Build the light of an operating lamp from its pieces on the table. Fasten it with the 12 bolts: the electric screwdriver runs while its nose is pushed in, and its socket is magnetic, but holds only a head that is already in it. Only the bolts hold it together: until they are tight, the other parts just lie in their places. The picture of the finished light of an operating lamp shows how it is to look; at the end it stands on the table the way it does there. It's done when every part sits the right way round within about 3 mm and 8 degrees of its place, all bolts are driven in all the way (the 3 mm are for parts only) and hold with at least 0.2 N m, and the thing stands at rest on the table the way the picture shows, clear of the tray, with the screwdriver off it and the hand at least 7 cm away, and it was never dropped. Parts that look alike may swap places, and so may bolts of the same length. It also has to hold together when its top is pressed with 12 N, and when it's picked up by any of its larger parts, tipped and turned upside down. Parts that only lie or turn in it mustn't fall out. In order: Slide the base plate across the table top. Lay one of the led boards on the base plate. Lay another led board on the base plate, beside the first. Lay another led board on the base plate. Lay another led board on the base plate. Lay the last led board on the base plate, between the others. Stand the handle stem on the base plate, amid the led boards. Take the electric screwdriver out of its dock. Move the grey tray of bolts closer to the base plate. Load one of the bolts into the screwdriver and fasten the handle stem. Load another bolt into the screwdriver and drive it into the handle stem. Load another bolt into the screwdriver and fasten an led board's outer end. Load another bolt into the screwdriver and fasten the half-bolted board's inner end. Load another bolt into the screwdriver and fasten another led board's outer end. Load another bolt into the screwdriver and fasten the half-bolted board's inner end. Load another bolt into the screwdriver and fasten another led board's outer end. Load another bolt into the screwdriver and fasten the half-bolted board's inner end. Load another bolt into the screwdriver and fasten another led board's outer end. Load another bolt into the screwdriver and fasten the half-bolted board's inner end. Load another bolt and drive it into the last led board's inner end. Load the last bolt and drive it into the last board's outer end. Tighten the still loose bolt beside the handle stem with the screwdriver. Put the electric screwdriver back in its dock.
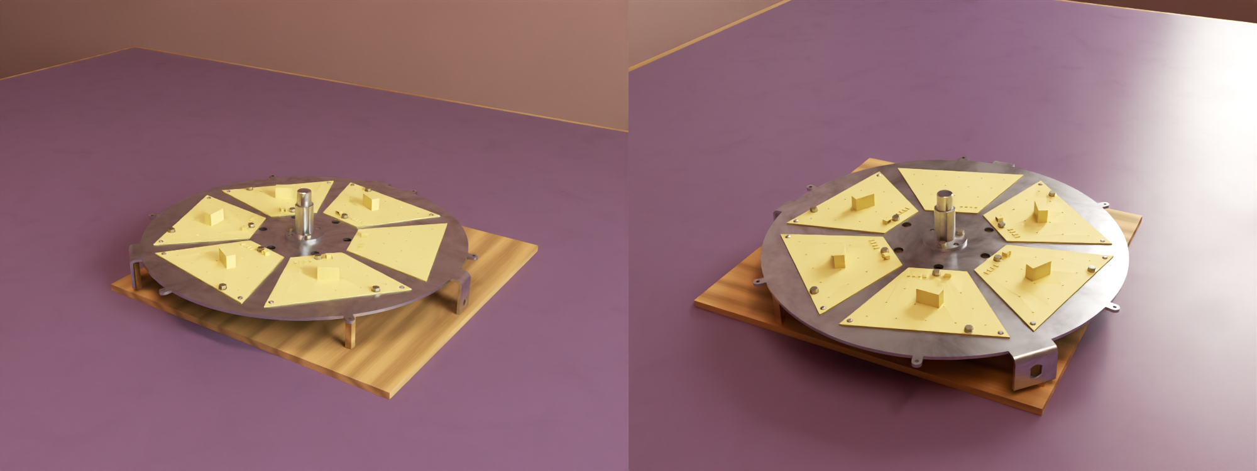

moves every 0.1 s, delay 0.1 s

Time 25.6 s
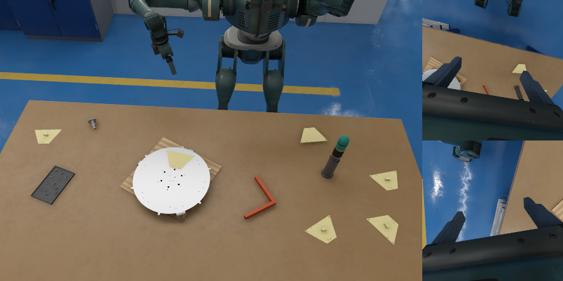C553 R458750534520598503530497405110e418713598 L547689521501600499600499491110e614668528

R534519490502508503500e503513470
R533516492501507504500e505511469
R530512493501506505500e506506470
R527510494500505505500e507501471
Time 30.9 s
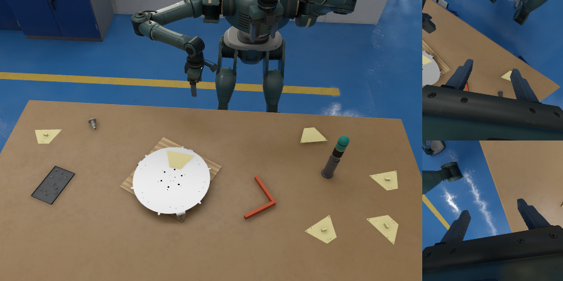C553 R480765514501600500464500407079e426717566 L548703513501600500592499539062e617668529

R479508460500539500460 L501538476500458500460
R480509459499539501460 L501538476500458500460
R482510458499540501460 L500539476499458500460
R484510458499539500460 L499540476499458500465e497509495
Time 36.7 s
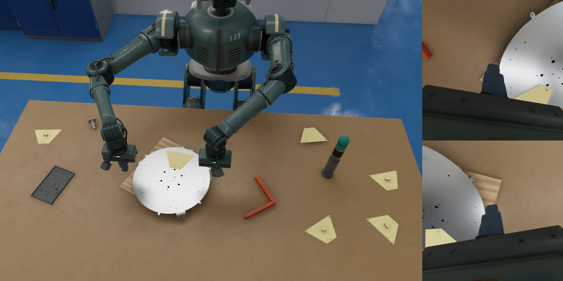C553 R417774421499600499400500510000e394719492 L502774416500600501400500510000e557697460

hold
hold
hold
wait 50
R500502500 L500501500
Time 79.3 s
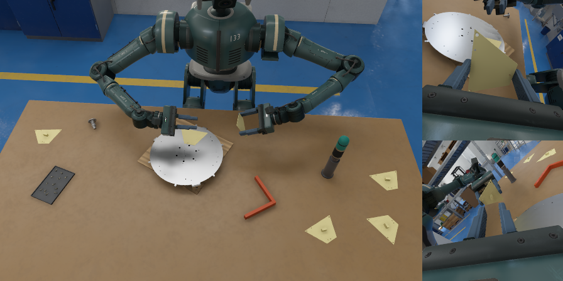C553 R488752458600501492492549413024e385747521 L521759464406533508503485599075e633728503

R509501500 L452483492501500521500
L458485492501500519500
L467489494501499516500
L477492497501499511500
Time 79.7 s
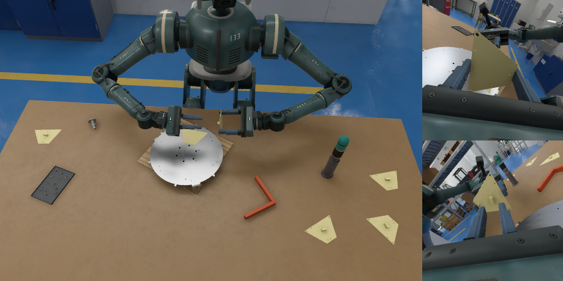C553 R490752458600500492493549413024e386748520 L503753461401506508508485599075e622743494

L487495498501499506500
L495498499500500502500
L499499500
hold
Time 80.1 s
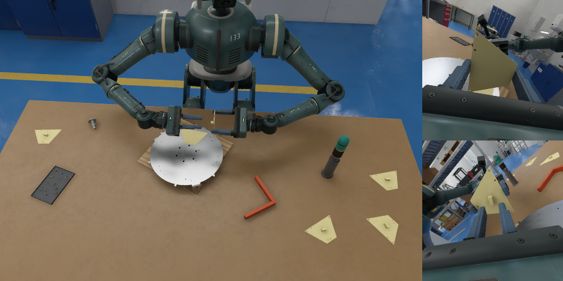C553 R490752458600500492493549413024e386748520 L499752461400501508508485599075e619747493

hold
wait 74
R502499500500500500496
R507499500500499500500
R512500500
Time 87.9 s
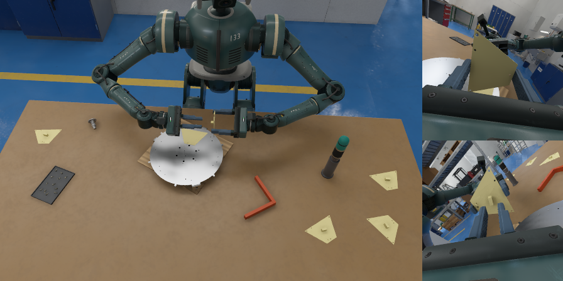C553 R492752458600500492493549413020e387748519 L499752461400501508508485599075e619747493

R516500500501498500500
R517498500
R516498499
R512499500
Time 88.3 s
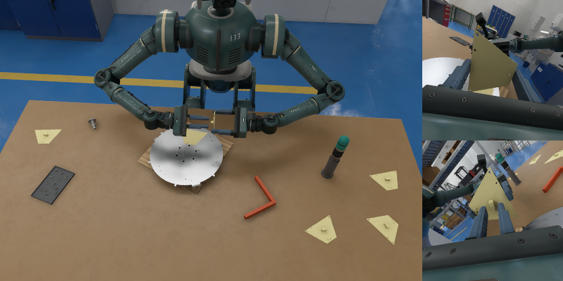C553 R498752458600500494495550413020e390750515 L499752461400501508508485599075e619747493

R509500500
R506501500
hold
hold
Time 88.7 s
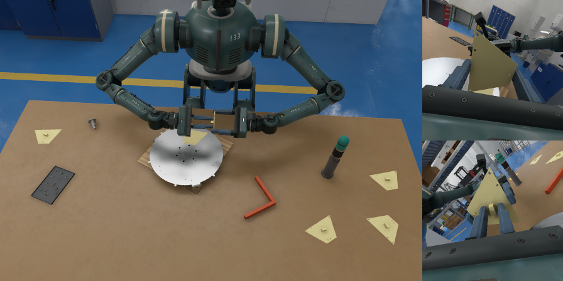C553 R501752458600500494495550413020e391751513 L499752461400501508508485599075e619747493

R500499500500500500480
hold
R500500500
hold
hold
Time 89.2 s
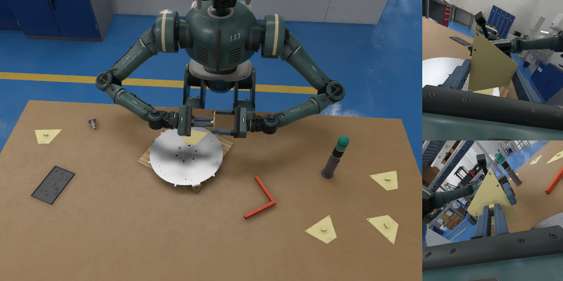C553 R501752458600500494495550413007e391751513 L499752461400501508508485598075e619747493

hold
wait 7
L500500500500500500516
hold
hold
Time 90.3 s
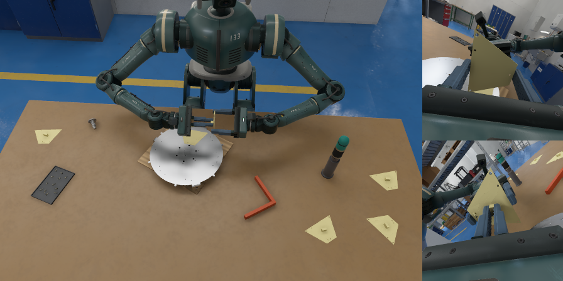C553 R501752458600500494495550413007e391751513 L499752461400501508508484598086e619747493

hold
hold
hold
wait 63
L502500500
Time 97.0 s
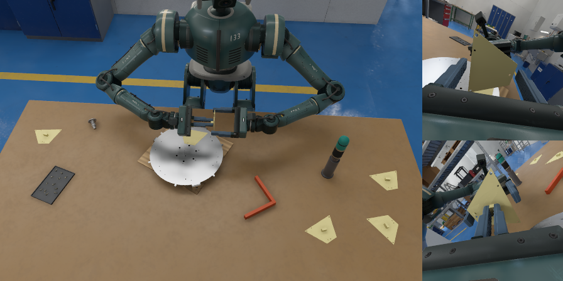C553 R501752458600500494495550413007e391751513 L499752461400501508508485598091e619747493

L506500499
L513501499
L520501499
R501501499499500502500 L526501500502500497500
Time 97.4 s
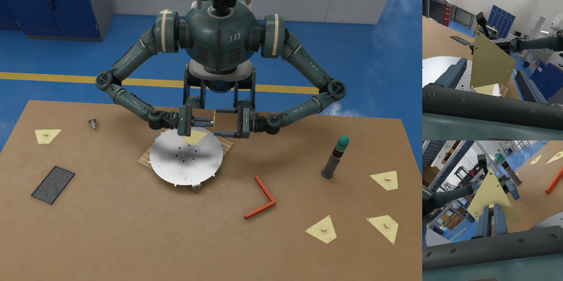C553 R501752458600500494495550413007e391751513 L504752460400501508508484598091e622746496

R500503497497500505500 L529501500504500492500
R499505494494499510500 L528503501507500486500
R499509490491498515500 L527505501510499480500
R498512487488497521500 L526507501512497477500
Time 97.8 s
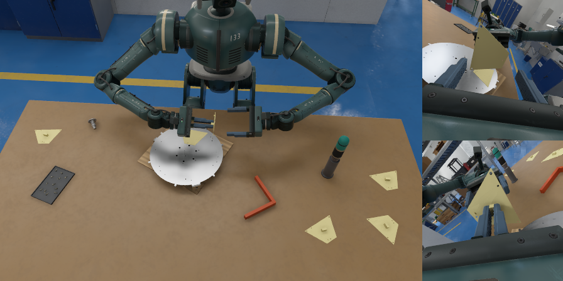C553 R501754455599513495490541409007e390746509 L517753461402519508503474596091e630733500

R497514485486496525500 L526508502512495475500
R495515483485495527500 L526508502512494474500
R494514484485493527500 L527508502512493474500
R494514484486491527500 L527508502512492474500
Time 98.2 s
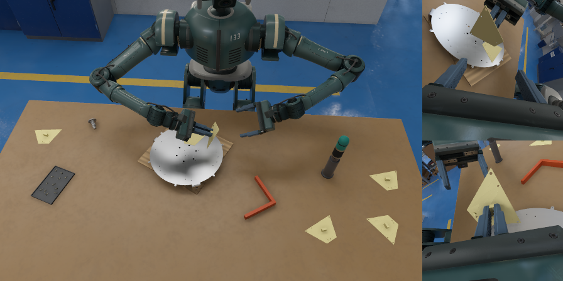C553 R499760448588548496486516402007e392733499 L528756462415553507482460590091e634721503

R494514484487490527500e516473472 L527507502511490474500
R493513483488489526500 L527506502510489474500
R493512484490487526500 L527505502509489474500
R493512485491486527500 L528506502507488474500
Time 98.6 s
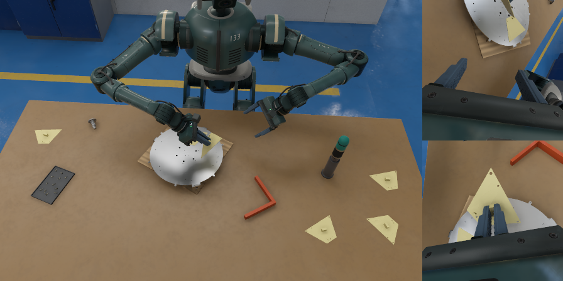C553 R496766441563577498501496400007e400723487 L540758463440580505453460579091e634715502

R492512485492485527500 L528506501506487474500
R491511484493484526500 L529505501505486475500e495488489
R491510484495484526500 L529504502504486475500
R493511486497484524500 L528504502503486476500
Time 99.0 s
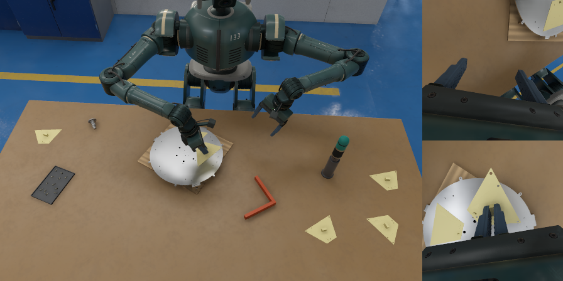C553 R492770434529596500527492404007e413714477 L552760463473596502427478564091e632711498

R494514488498486522500 L526503502501487479500
R495516490499489517500 L520501502500490483500
R497517493499493511500 L514501502500494488500
R498516496500496505500 L507501501500497493500
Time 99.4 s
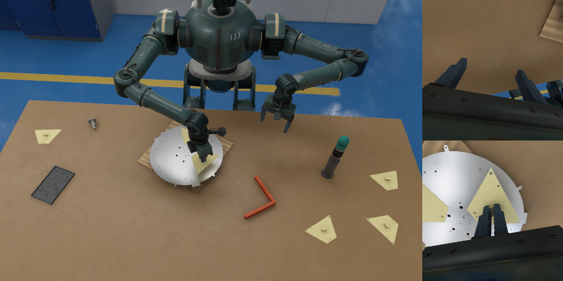C553 R490777430504600501544499410007e425713471 L561761464498600501415498552091e630709495

R499513499500498502500 L503500500
R500508500
hold
hold
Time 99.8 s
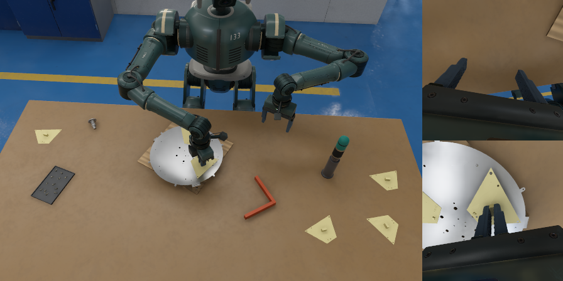C553 R490780430502600501546500411007e427714471 L562761464500600500414500551091e630709494

hold
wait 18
R499503500
R498507499499500501500
R498507499
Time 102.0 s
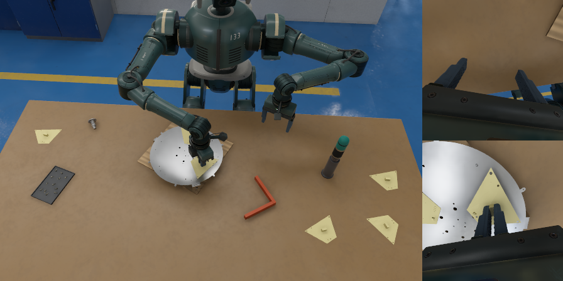C553 R489782430502600501545500411007e426715471 L562761464500600501414500551091e630709494

R500504500
R501501499
hold
R501500500
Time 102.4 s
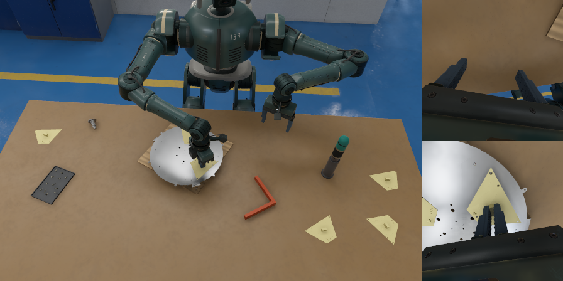C553 R489783429501600500545500411007e427715471 L562761464500600501414500551091e630709494

R501501502
R500501502
R498500500
R500500499
